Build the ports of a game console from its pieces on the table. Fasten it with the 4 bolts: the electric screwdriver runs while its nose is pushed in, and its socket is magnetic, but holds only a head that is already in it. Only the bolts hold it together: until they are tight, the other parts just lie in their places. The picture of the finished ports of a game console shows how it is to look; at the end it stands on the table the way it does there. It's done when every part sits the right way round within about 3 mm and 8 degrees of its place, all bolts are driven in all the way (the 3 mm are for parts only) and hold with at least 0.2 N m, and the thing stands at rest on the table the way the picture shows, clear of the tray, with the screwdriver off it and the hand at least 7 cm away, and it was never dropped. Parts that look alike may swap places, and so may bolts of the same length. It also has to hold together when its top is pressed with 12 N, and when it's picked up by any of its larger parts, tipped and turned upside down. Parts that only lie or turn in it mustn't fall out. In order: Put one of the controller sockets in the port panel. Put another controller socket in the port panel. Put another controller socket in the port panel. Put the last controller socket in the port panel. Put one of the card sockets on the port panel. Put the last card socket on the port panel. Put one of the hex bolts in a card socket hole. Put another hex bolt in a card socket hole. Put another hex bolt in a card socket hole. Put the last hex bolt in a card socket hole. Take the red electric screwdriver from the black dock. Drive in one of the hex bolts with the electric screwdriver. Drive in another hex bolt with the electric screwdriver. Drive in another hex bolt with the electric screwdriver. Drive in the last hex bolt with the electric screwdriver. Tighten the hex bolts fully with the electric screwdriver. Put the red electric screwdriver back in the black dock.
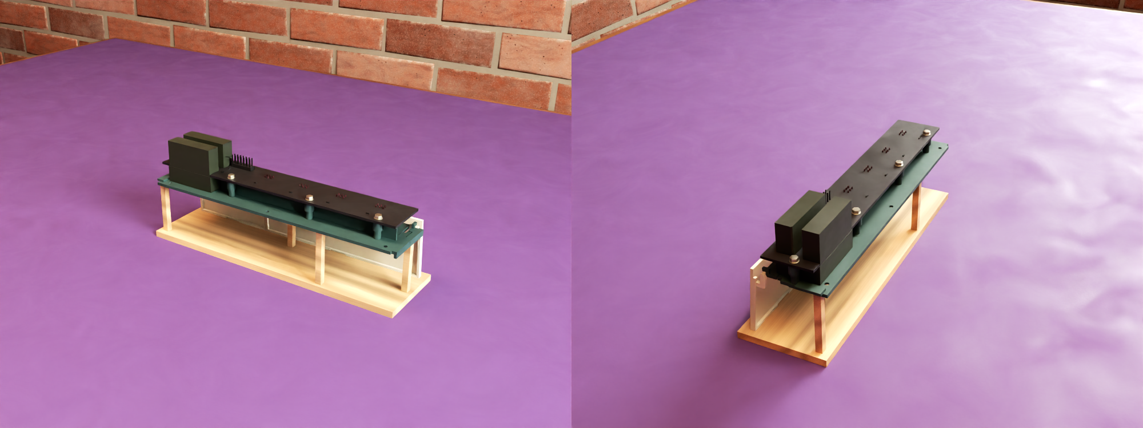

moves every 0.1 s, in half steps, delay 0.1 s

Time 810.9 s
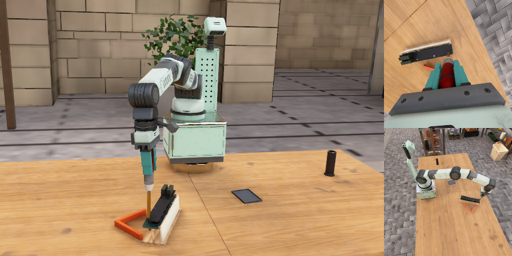C515 R473613548508600498479500402030e488546628

hold
hold
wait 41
R500504500
R500500500
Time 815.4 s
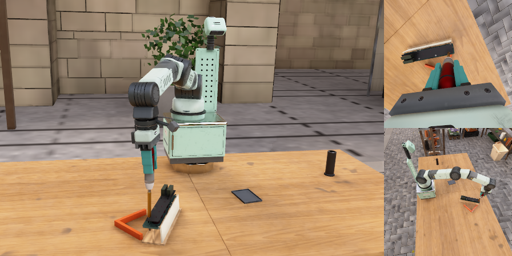C515 R474613549508600499480501402030e488547628

R500500500
R500498500
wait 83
R500496500
R498492502
R498486504
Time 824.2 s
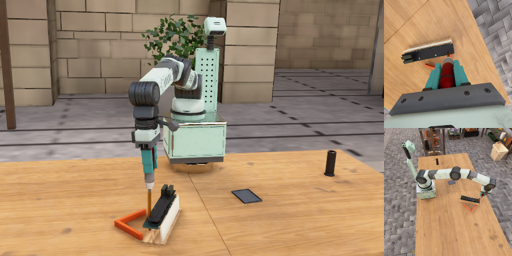C515 R474612549508600499480501402030e488547628

R498484506
R498482508
R498482510
R498484510
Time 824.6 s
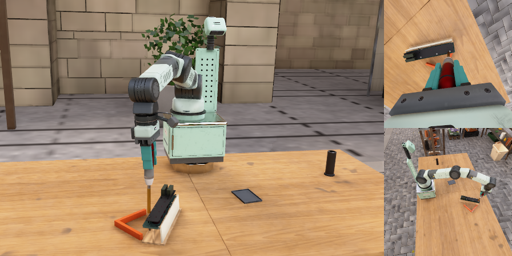C515 R473609550508600499480501402030e488542630

R498490508
R498492506
hold
hold
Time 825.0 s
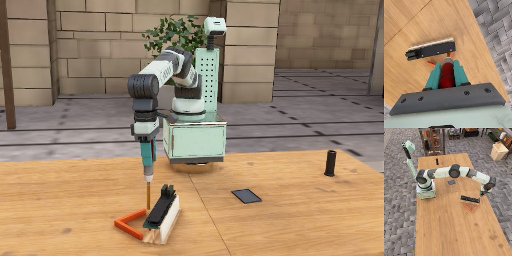C515 R473607552508600499480501402030e489540630

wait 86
R500498498
R500500494
R500504490
R505510488
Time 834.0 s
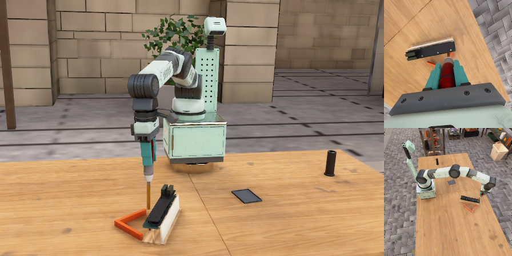C515 R473608551508600499480501402030e488542630

R507512486
R505516488
R500514492
R500512496
